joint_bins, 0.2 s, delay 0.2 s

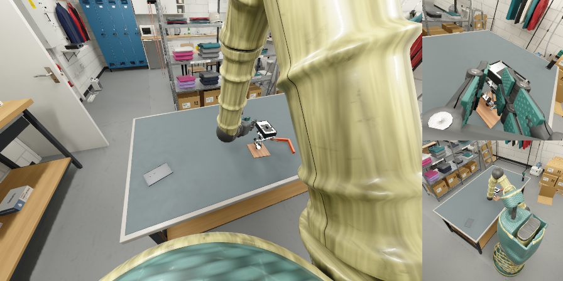R joints 146 -9 4 130 -116 -59 -12, 697 -318 273, 62 -72 -32, -76 -65 0, 23. Torso joints 603. Base. Head -10 42. Camera 133 -15 698, 73 -13 -67, -17 -99 0

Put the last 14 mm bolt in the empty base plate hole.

126 133 150 117 164 118 109 53 128 128 128 128 128 128
